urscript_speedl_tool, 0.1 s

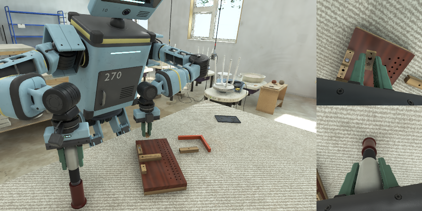R -243 383 474, 0 100 0, -93 0 -36, 35. L -39 455 792, 0 100 1, 92 0 39, 16. Base. Camera 1303, 1 37 93, 100 -4 0

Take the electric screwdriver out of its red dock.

speedl(in_tool([0.000, 0.000, 0.000, 0.00, 0.00, 0.00]), a=5) # right
rq_move(253) # right
speedl(in_tool([-0.078, -0.099, 0.053, 0.05, -0.06, 0.48]), a=5) # left
rq_move(255) # left
set_base([0.000, 0.000, 0.00])
